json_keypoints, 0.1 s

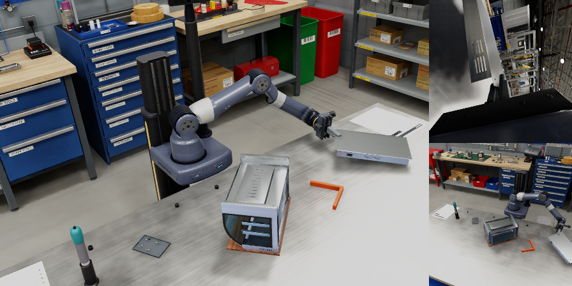R 415 562 86, 99 -12 -6, 7 6 100, 0. Base. Camera 1599 -774 1088, -75 44 -50, 55 83 -9
{"arm": {"points": [296.2, 576.0, 94.0, 414.5, 561.5, 76.4, 415.9, 562.7, 96.4]}, "base": [0.0, 0.0, 0.000]}

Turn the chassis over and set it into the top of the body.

{"arm": {"points": [295.4, 576.0, 100.4, 414.5, 562.1, 89.0, 414.7, 562.3, 110.0]}}
